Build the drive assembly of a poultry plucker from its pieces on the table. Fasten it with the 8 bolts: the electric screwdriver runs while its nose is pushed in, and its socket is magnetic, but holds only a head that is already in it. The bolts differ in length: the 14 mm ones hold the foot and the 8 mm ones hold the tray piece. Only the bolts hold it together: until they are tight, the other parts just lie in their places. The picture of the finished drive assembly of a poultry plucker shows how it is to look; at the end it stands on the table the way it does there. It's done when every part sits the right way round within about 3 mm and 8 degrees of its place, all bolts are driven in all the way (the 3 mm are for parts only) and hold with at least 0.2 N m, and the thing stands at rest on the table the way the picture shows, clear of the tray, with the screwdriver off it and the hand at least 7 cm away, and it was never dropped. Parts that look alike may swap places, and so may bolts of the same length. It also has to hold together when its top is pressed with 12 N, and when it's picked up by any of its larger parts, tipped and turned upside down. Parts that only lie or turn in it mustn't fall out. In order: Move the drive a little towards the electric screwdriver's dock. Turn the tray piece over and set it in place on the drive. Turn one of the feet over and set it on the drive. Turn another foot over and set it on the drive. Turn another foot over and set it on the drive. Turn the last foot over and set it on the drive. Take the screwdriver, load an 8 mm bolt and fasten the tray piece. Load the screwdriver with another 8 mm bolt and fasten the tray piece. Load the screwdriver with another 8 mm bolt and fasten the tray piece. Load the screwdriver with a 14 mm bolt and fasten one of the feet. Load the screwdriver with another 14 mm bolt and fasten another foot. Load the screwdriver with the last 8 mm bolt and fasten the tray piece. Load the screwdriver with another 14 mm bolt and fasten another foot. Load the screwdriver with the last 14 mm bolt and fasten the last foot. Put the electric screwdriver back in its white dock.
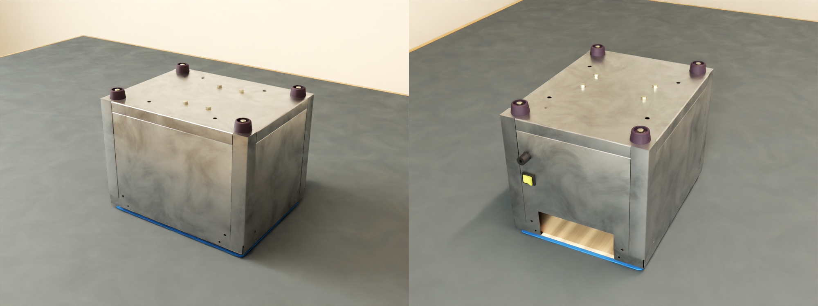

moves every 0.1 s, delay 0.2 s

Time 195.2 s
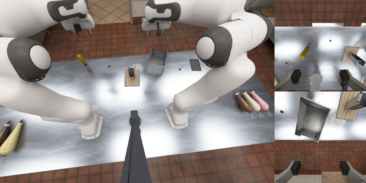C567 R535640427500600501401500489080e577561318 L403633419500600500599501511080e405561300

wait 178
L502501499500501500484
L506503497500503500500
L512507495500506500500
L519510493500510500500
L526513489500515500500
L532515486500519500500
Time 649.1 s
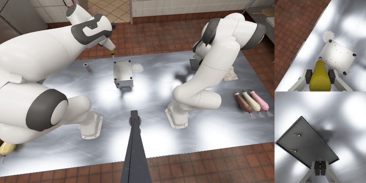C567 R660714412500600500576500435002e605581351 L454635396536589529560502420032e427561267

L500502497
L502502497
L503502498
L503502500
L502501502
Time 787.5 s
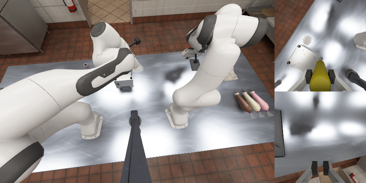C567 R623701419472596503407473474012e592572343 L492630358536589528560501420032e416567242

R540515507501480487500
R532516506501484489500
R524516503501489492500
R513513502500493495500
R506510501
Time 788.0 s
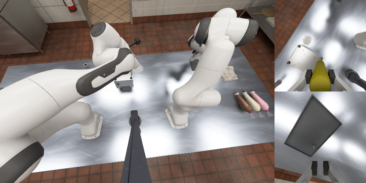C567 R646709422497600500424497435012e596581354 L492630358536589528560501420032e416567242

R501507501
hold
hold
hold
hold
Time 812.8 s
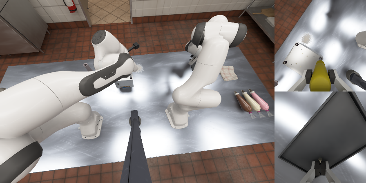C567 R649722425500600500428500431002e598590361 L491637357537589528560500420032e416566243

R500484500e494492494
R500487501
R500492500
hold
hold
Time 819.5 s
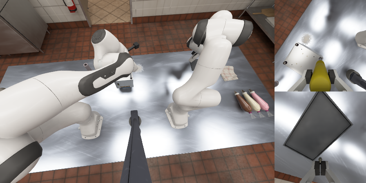C567 R642711424492600501419494441002e595582354 L491636357537589528560500420032e416567243

R451485494497526516500 L503483513501498500500
R450484493495526517500 L506482521501497500500
R449484492494525517500 L511485530500496500500
R449485492492525517500 L515486538500495499500
R449485491491525518500 L518487543501494499500
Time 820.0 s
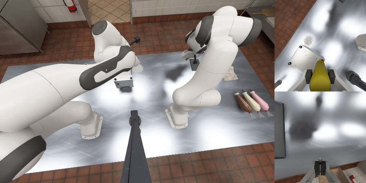C567 R619705421469595504407470480002e592575347 L493630364535589529562501422032e418565246

R449485490490524518500 L519486546501493499500e514492545
R449484491488523518500 L518484548501493499500
R448484492486522518500 L517483549501493499500
R448484492486521519500 L518485548501493499500
R447484492485520519500 L519488546501494499500
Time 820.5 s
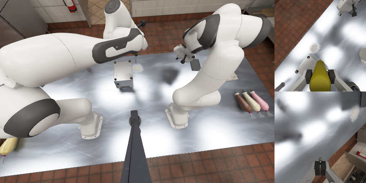C567 R589696416441580509426442534002e589568337 L503622390531589533572501431032e425560275

R449484492483519519500 L519491538501495498500
R450483492482517519500 L518494530500496498500
R450484492482516519500 L516499518500498498500
R449484492481516519500 L510503511
R449483492480515520500 L507503504501500499500
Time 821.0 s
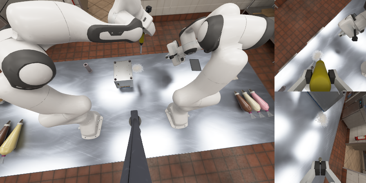C567 R565688412422562511461439569002e586566332 L511619407528589536578501437032e416562301

R450482491479513520500 L503502501
R451482490478511520500 L502500499
R453483491477510519500
R455485492478508519500
R457487493480507518500
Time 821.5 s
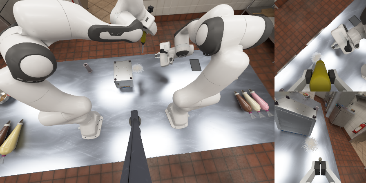C567 R539679408408537513500466594002e583564329 L514620409529588537578500438032e414564308

R463490495484505514500
R467492497488503510500
R474495499493502507500
R481498500497501504500
R489499501
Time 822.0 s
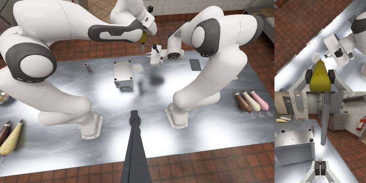C567 R518673405403517514514498599002e579565331 L514620409529588537578500438032e414564308

R493499501499500500500
R497499501
hold
hold
hold
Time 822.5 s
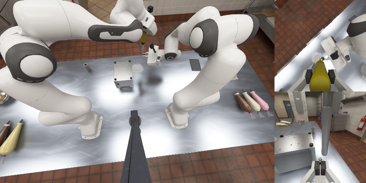C567 R514672405402516515515500599002e577566332 L514620409529588537578500438032e414564308

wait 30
R498500502
R497500504
R496500505
R496499505
R497496503
R499495501
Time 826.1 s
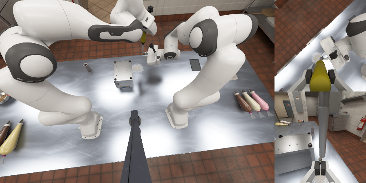C567 R512672407402516515515500599002e577566333 L514620409529588537578500438032e414564308

R500495500
R500495500
R500494501
R500493501
R500494501
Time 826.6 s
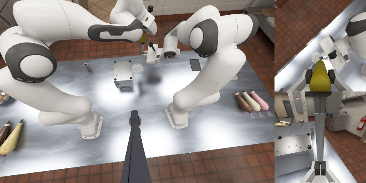C567 R512671408402516515515500599002e577566332 L514620409529589537578500438032e414564308

R500495500
hold
hold
R500499500
R499500500
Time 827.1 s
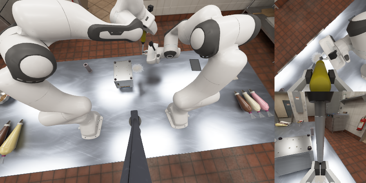C567 R512669408402516515515500599002e577565330 L514619409529588537578500438032e414564308

R499501500
hold
R500500500
hold
hold
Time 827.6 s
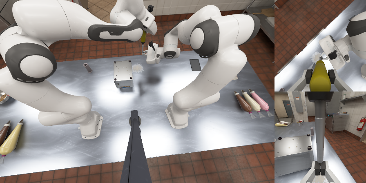C567 R512670408402516515515500599001e577565331 L514619409529588537578501438032e414564308

hold
hold
hold
hold
hold
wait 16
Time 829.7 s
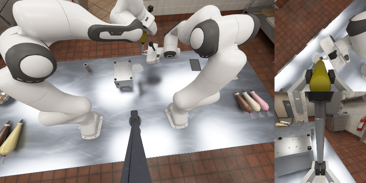C567 R512670408402516515515500599001e577565331 L514620409529588537578501438032e414564308

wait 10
R501500501
hold
R500500500501501500514
R499501499501501500511
R500501499500500500500
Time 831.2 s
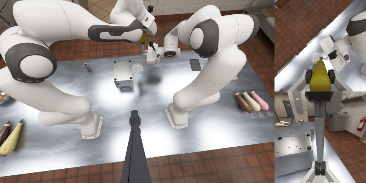C567 R512670408402516515515500599001e577566331 L514620409529588537578501438032e414564308

R501501499
R503502499
R507502498 L500498500
R512500497500500499500 L500497500
R517496495499500497500 L501496499
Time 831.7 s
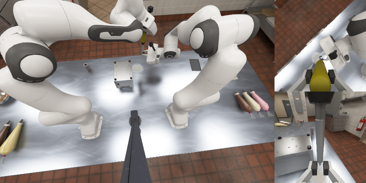C567 R512670408402516515515499599012e577566331 L514620409529588537578500438032e414564308

R522491491499500493500 L501495496
R526485487498500488500 L501494489500501500500
R527478484498500484500 L501493480
R527473481497500480500 L501494470500502500500
R528469479497500477500 L499498462500503501500
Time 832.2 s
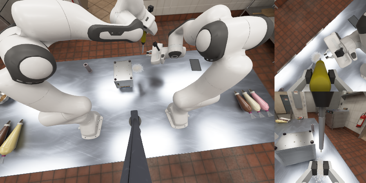C567 R524666403405528515516500599012e581560315 L514618406530588536578500437032e416562302

R529467478497499476500 L495502457500503502500
R530467478497499477500e510505431 L491504454500503502500
R527470481497500479500 L485504455500503501500
R523474484497500482500 L481505456500504500500
R517482488498500486500 L475505460500504501500
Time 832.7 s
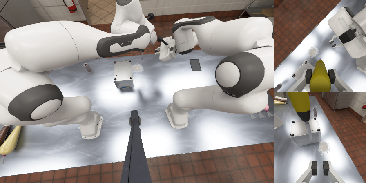C567 R537651393421560512515500599012e585559285 L512619387531589534574500433032e426561276

R511489492499500490500 L470504464499504501500
R505495495499499494500 L464503469499504501500
L460504472499504501500
L457505476499504501500e482513464
L455506481499504501500
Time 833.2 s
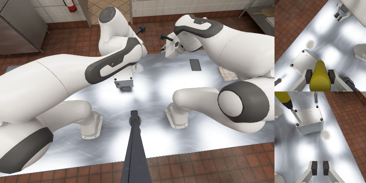C567 R546643387436576510515500599012e585563269 L496621366534588533568501427032e419566245

L452506486499504501500
L450507490499504501500
L455508492499504501500e488512481
L463510493499503501500
L473510495
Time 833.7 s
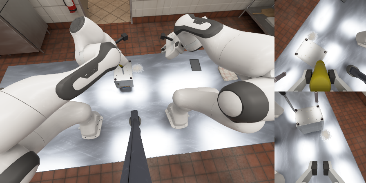C567 R546643387436576510515500599012e585563270 L474624358537588530563501422032e410572232

L481510496499501501500
L489509498
L495507500
L499504500
hold
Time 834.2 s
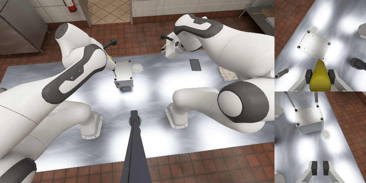C567 R546643387436576510515500599012e585563270 L460630355537588528560500420032e407576227

hold
hold
hold
hold
hold
hold
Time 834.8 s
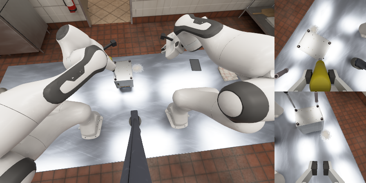C567 R546643387436576510515500599012e585563270 L460630355537589528560500420032e407576227

hold
hold
hold
hold
hold
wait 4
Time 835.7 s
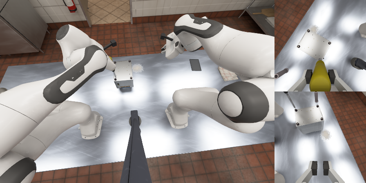C567 R546643387436576510515500599012e585563270 L460630355537589528560500420032e407576227

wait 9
L499500499
L497501498
L496502497
L496503497
L498503499
L499502500
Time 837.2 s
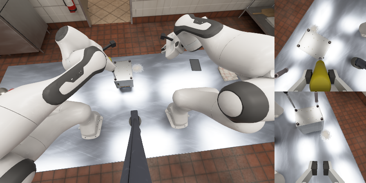C567 R546643387436576510515500599012e585563270 L459631354537589528560500420032e406577226

L500502500
L499502500
L500503500
L500503500
hold
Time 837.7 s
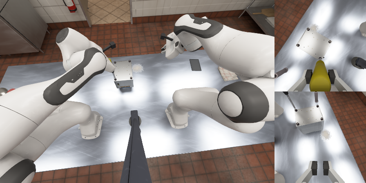C567 R546643387436576510515500599012e585563270 L459633354537589528560500420032e406577226

L499500499
L499500499
hold
hold
hold
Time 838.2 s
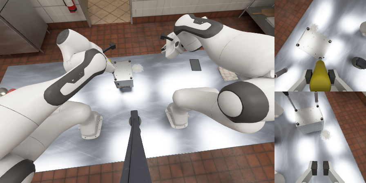C567 R546643387436576510515500599012e585563270 L459634354537589528560500420032e406577226

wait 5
L500500500
hold
hold
L499500499
L499501499
L499502499
hold
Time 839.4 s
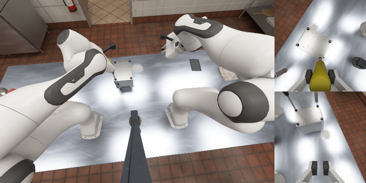C567 R546643387436576510515500599012e585563270 L458634354537589528560500420032e406577226

L500502500
hold
L501502501
L501502501
hold
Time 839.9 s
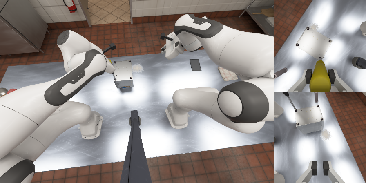C567 R546643387436576510515500599012e585563270 L458635354537589528560500420032e405577226

L499503501
L498503501
L498503500
L499502498
L500502498
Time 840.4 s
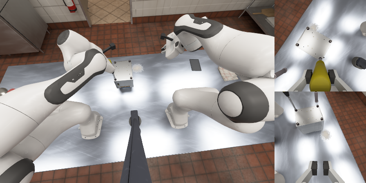C567 R546643387436576510515500599012e585563270 L458635354537589528560500420032e405576227

L501502498
L502502498
L503502499
L503502500
L502502501
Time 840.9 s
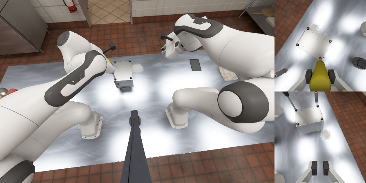C567 R546643387436576510515500599012e585563270 L459635353537589529560501420032e405577226

L501502502
L499502503
L498502502
L497502500
L497502499
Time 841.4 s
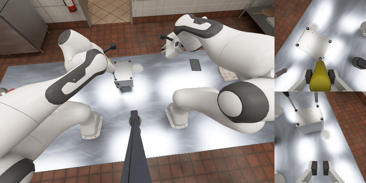C567 R546643387436576510515500599012e585563270 L459635354537589527560500420032e406576227

L498502498
L500501497
L501501498
L501502500
L501503501
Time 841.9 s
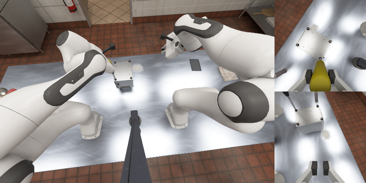C567 R546643387436576510515500599012e585563270 L458635353537588529560501420032e405577226

hold
L501504500
L501506499
L500507499
L500506499
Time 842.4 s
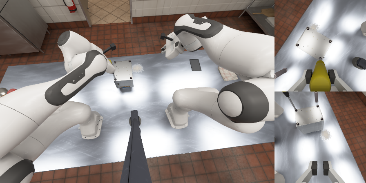C567 R546643387436576510515500599012e585563270 L459635354537589528560501420032e405576227

hold
L500506500
hold
hold
L500505500
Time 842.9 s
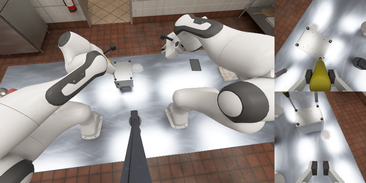C567 R546643387436576510515500599012e585563270 L458636354537588528560501420032e405576227

hold
hold
hold
hold
hold
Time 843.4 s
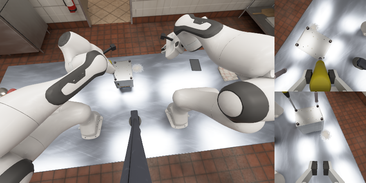C567 R546643387436576510515500599012e585563270 L458636354537589528560500420032e405576227

hold
hold
hold
L500505500
hold
